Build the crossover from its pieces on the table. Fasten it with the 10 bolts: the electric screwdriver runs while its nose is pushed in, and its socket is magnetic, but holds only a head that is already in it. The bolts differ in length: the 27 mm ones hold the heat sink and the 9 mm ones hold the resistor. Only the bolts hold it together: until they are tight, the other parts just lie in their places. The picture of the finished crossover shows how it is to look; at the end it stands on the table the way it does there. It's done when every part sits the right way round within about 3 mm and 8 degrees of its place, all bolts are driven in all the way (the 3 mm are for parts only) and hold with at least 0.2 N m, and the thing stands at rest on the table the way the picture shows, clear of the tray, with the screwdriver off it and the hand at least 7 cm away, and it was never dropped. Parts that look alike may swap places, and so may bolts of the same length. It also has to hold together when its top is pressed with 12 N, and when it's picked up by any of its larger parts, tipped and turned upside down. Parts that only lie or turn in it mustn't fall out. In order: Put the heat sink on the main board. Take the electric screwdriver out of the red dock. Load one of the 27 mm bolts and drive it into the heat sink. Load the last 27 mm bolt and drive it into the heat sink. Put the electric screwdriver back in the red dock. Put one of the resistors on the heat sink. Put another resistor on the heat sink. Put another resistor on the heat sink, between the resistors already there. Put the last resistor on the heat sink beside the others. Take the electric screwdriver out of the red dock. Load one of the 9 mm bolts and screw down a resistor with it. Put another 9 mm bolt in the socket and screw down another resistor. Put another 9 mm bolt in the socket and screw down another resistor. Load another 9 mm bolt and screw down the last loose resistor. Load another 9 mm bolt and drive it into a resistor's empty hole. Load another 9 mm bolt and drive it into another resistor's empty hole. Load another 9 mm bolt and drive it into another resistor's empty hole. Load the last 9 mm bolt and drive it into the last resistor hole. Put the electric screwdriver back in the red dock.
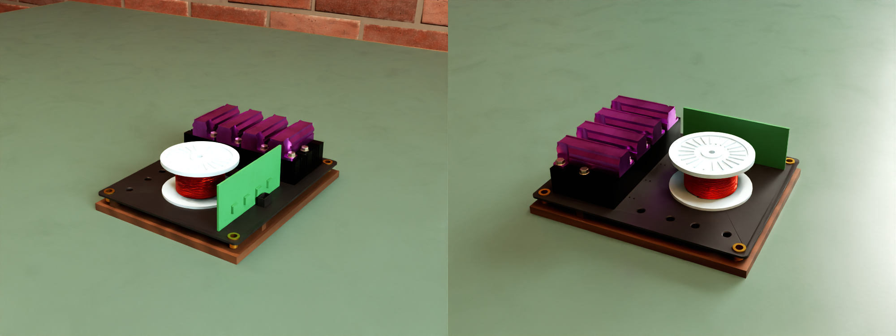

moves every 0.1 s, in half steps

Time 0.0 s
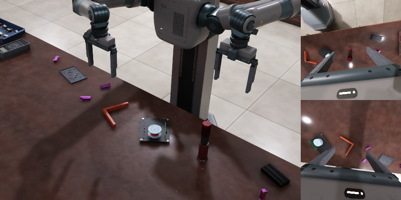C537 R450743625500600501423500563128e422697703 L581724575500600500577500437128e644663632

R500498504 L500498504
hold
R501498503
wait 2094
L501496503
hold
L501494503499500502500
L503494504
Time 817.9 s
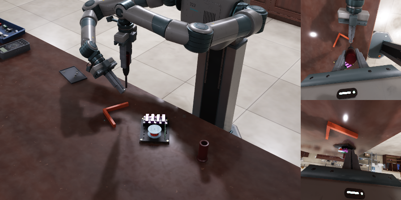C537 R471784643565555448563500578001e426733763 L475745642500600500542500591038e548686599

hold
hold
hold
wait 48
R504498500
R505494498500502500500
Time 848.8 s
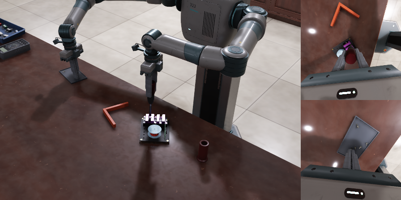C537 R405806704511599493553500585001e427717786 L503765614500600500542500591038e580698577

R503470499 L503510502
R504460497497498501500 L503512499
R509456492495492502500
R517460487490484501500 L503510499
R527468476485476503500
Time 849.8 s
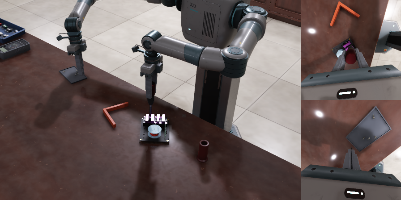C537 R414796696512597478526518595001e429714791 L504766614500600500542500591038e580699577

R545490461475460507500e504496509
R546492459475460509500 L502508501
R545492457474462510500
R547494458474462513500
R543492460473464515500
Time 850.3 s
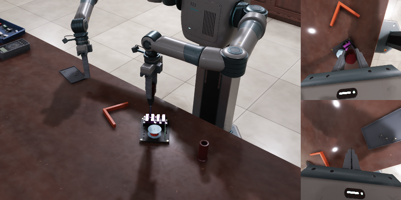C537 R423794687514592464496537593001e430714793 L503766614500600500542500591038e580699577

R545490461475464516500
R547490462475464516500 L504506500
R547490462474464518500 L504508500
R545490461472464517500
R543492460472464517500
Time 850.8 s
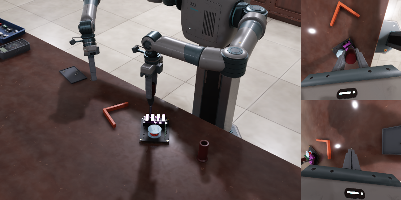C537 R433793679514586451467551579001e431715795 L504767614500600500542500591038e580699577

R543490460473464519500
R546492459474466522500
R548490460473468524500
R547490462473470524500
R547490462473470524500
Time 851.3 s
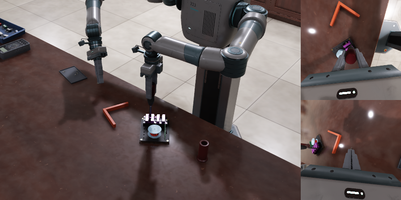C537 R442791670515577438441557557001e431718794 L504767614500600500542500591038e580699577

R547488462474470526500
R545488461474472526500e496512486
R547488462473472528500
R544488463473472528500
R544488463473472528500 L503508502
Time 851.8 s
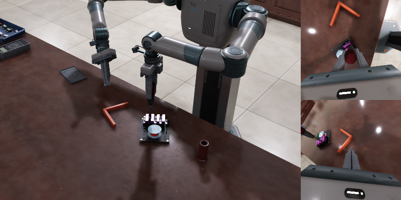C537 R451789662516567427420552530001e430721792 L504767614500600500542500591038e580699577

R544488463474474529500
R544490463473476531500
R544490463473478531500
R544490463472480533500 L503506499
R544488463474480534500
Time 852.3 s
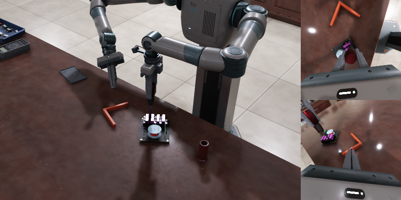C537 R460787654516555418407536506001e431728789 L504767614500600500542500591038e580699577

R546488464473480535500
R546488464473480535500e513566485 L502508501
R543490465472482533500 L503508502
R541490468474484529500e525574489
R535490471478486527500
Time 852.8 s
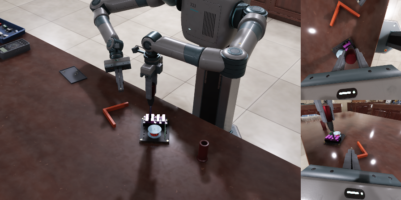C537 R469785646516542411401511487001e434741786 L504767614500600500542500591038e580700577

R528490479484490521500e522552494 L504508500
R520494486489494515500
hold
hold
hold
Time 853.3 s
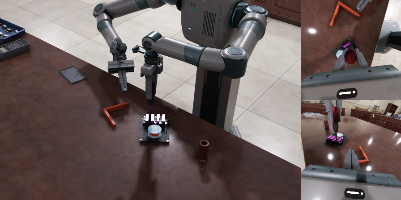C537 R473784644517537409402500482001e437748786 L504767614500600500542500591038e580700577

hold
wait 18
L503508502500498500500
L503508502500492500500
L503496502500488500500
L504464500
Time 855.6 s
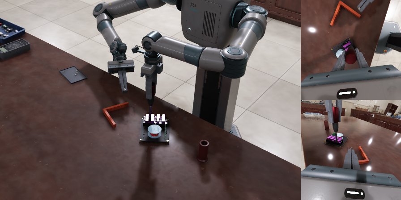C537 R473784644517537409402500482001e437748786 L504767614500600499539501592038e580700577

L504438500
L504426500
R503496502 L504434500
L504458500
hold
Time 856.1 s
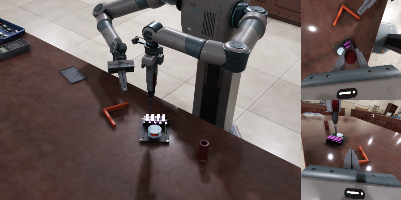C537 R473784644517537409402500482001e437748786 L504755614500600500537500593038e581693577

hold
hold
hold
L503496502
hold
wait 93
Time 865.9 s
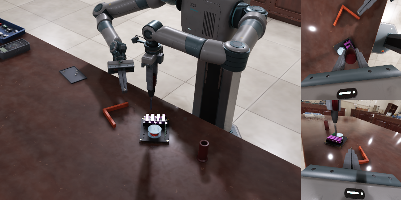C537 R473784643517537409402500482001e437748786 L504755614500600500537500593038e580693577

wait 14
L502496501
L496494507
L487490515
L472482533
L457476547
L442470562
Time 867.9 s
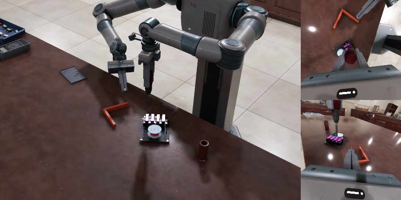C537 R473784643517537409402500482001e437748786 L500753618500600500537500593038e575691580

L432466572
L424464579
L422462582
L424468579
L432474572
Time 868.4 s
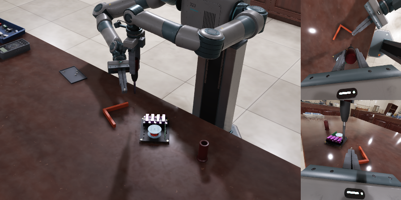C537 R473784644517537409402500482001e437748786 L483746634501600500537500593038e556687592

L448486556
L464494539
L481502521
L492504509
L499504502
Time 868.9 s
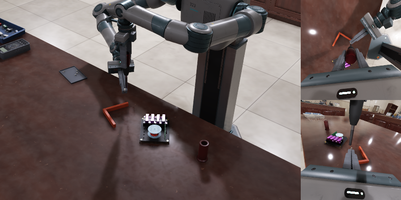C537 R473784643517537409402500482001e437748785 L475746643500600500537500593038e548686599

L502500501
hold
hold
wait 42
L503496502500496500500
L503496502500492500500
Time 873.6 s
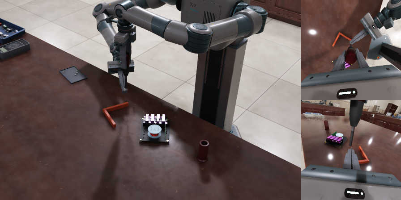C537 R473784643517537409402500482001e437748786 L475746643500600500537500593038e548686599

L503496502500486500500
L503494499500478500500
L503494499500470500500
L503494502500464500500
L503496502499460502500
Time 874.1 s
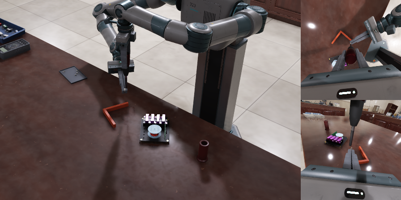C537 R473784643517537409402500482001e437748786 L475746643500600500520500598038e548686600

L503496502499460502500
L503496499500462500500
L504496500500466500500
L504496500500474500500
L505496503500482500500
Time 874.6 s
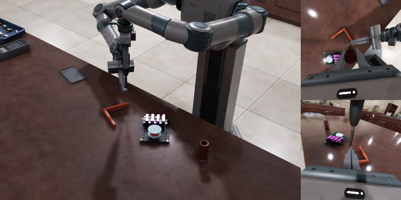C537 R473784643517537409402500482001e437748786 L475746643500600500494500600038e548685600

L504496500500490500500
hold
hold
hold
hold
L503496502
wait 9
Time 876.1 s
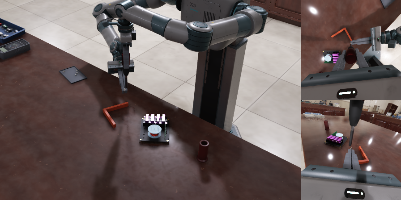C537 R473784643517537409402500482001e437748786 L475746643500600500489500599038e548685600

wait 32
R504496500
R507496499500502500500e509516500
R510494499500506500500
R513492501500510500500
R513488501499510502500e523542504
R509490500499508502500 Le500496500
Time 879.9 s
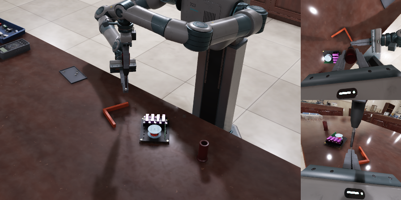C537 R474783643513537408401500486001e440753786 L475746643500600500489500599038e548685600

R506490501500506500500
R503490502
R503492502
R502492501
R503490499
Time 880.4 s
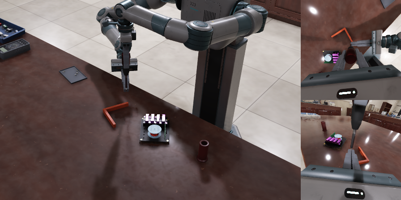C537 R475782644510537408401500489001e442755787 L475746643500600500489500599038e548684600

R504490500497500501500
R504492500
R504496500
hold
R502498501
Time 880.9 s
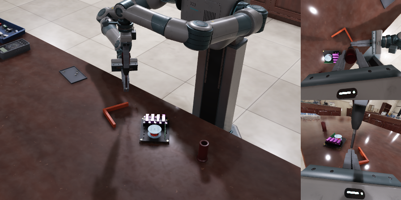C537 R475782644510537408401500489001e442755787 L475746643500600500489500599038e548684600

hold
hold
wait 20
R504498500
hold
R503500499
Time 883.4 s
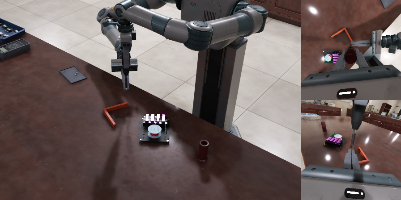C537 R475782644510537408401500489001e442755787 L475746643500600500489500599038e548684600

R503498499
R503496499
R504494500
R505492498
R505490498
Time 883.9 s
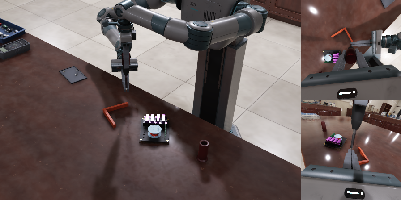C537 R475782643510537408401500489001e442756786 L475746643500600500489500599038e548684600

hold
R503496499
hold
R502500501
hold
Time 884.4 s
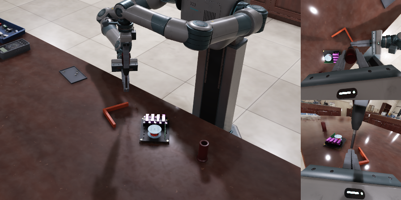C537 R475782643510537408401500489001e442756786 L475746643500600499489501599038e548684600

hold
hold
hold
hold
hold
hold
R504496500
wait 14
R503498499
hold
hold
R502498501
R502496501 L502496501501504503500
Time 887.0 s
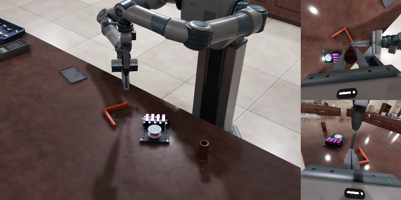C537 R475782643510537407401500489001e442756786 L475746643501600499489501599038e548684600

L503496502501508503500
L503496502502514501500
L503496499502512501500
hold
L502496501502498501500
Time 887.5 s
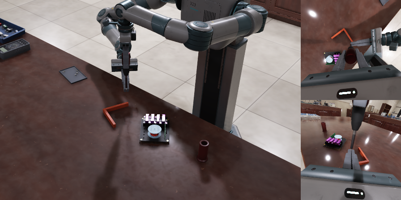C537 R475782643510536407401500489001e442756786 L475746643500600500496500600038e548684599

L502496501500490500500
L502496501500484500500
L503496502501482503500
L503496502501482503500
L503496502501482503500
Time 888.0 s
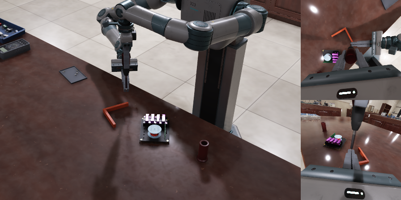C537 R475782643510536407401500489001e442756786 L475746643500600500485500599038e548684599

L502494501502482501500
L502496501502486501500
L502494501500490500500
hold
hold
